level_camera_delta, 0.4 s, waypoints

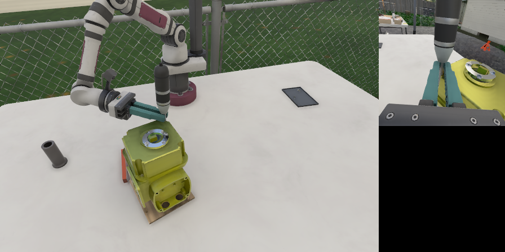R -87 354 455, 95 15 -28, -28 -5 -96, 10. Camera 561, -2 65 76, 100 4 0

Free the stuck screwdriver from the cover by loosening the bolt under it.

R499499500501486499490
